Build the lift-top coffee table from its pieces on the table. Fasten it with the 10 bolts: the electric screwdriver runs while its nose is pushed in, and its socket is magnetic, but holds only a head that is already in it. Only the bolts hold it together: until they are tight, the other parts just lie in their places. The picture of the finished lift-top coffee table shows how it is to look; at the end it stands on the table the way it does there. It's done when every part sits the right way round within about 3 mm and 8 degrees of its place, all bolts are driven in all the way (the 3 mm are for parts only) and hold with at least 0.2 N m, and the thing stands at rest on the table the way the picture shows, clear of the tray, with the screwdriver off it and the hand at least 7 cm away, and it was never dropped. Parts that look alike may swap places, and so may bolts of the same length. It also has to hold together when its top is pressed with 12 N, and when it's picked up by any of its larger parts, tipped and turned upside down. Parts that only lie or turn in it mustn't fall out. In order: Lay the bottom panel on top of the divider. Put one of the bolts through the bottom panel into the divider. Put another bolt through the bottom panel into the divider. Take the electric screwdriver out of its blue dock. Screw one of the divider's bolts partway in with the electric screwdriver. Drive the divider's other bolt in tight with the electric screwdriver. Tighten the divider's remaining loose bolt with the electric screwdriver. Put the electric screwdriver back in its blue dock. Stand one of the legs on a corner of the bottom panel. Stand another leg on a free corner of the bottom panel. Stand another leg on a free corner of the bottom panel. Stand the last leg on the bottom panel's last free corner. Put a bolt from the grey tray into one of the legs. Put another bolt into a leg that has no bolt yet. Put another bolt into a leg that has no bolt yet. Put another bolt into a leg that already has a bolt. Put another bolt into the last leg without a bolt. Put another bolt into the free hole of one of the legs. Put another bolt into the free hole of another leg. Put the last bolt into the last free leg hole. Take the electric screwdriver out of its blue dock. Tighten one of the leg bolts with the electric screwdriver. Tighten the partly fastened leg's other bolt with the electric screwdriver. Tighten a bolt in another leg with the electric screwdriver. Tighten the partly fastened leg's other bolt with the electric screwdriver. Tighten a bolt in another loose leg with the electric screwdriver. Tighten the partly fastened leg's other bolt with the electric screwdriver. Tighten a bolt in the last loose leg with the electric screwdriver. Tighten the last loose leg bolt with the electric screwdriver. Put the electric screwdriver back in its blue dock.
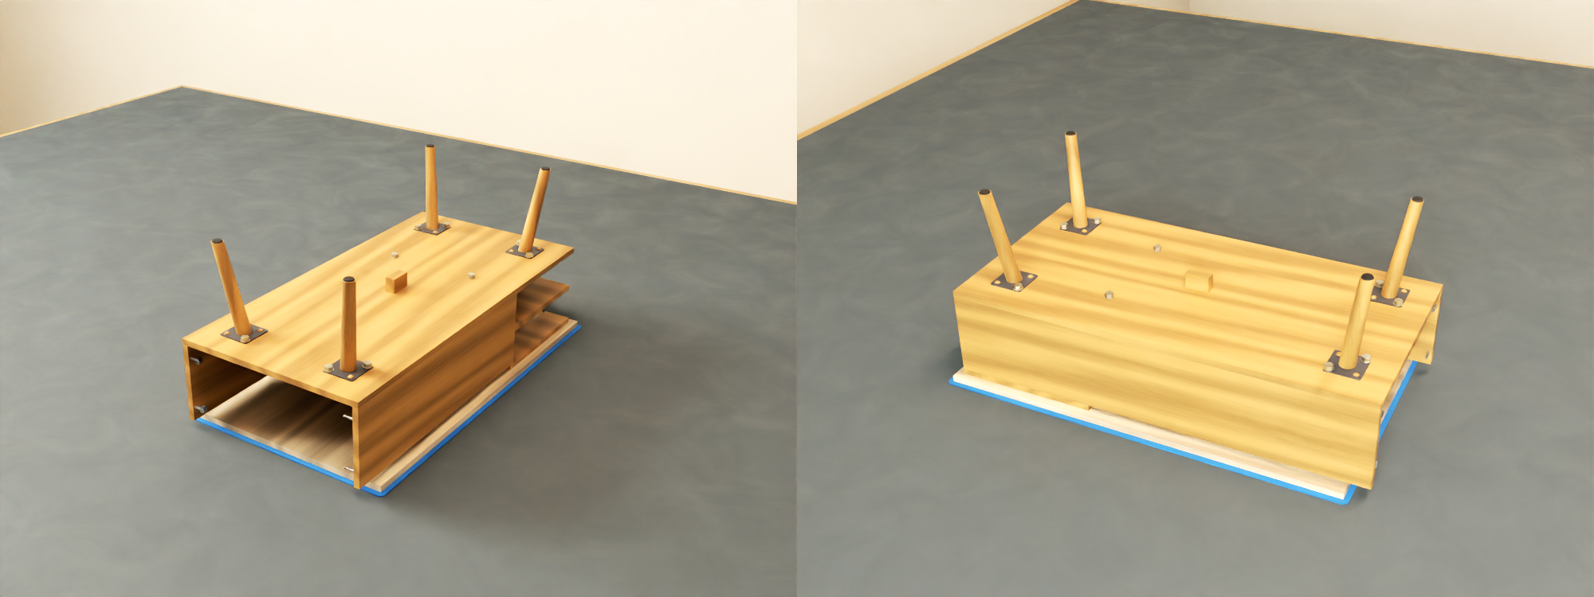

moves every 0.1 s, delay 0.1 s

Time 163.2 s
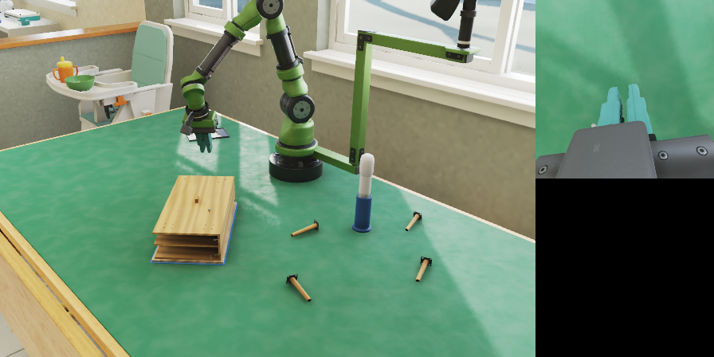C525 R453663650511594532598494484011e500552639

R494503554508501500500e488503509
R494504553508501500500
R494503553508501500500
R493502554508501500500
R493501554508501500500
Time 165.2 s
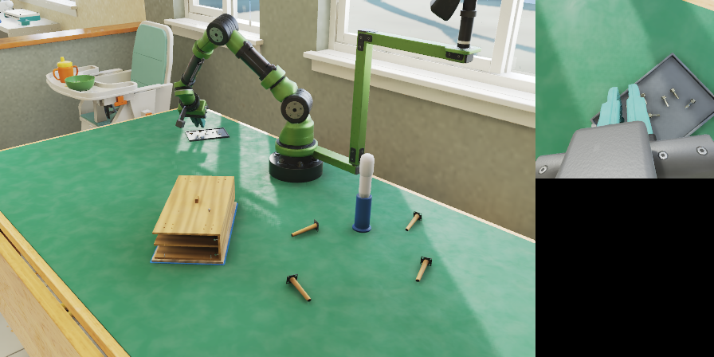C525 R439673734515577562597500477011e468573659

hold
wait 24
R500502500
R500505500500501500500
R500506500500502500500
R500505500
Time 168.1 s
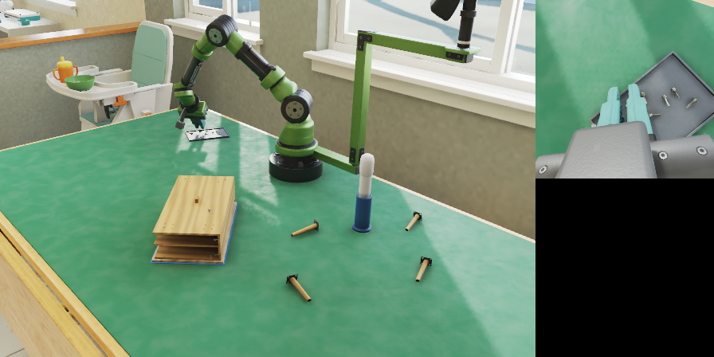C525 R439675734516577562597500476011e467574659

R500505500500501500500
R500505500500502500500
R500504500
R500502500
R500502500
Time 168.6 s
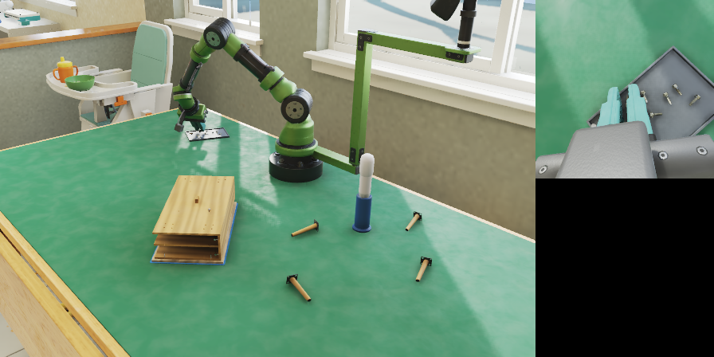C525 R439677734517577562596500473011e466576659

hold
R500502499
hold
R500501500
R500501500500500500489
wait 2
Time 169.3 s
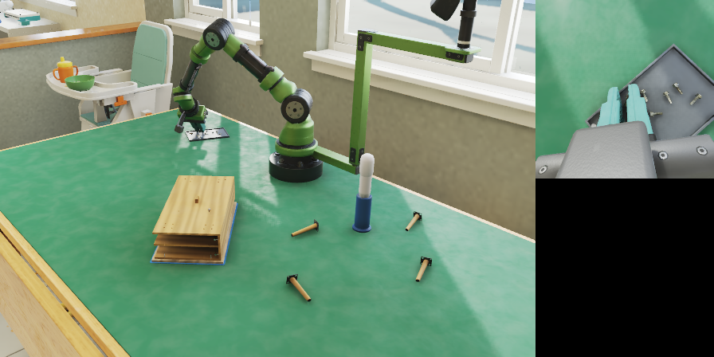C525 R439678734517577562596500473011e465577659

hold
hold
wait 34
R500499500
R500497500
R500492500
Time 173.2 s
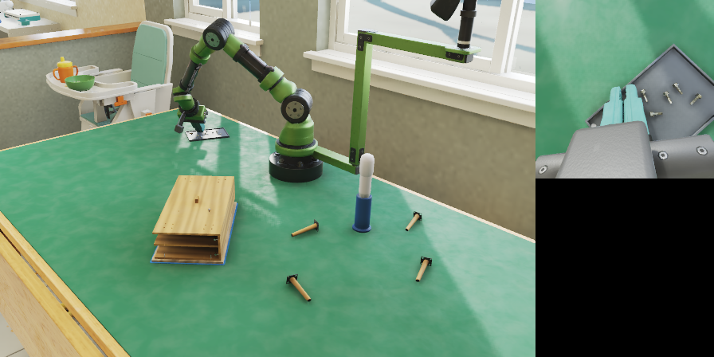C525 R439677734517577562596500474006e465576659

R500488498
R502484493500499500500
R505480482499498499500
R509477471497497499500
R511474463495493498500
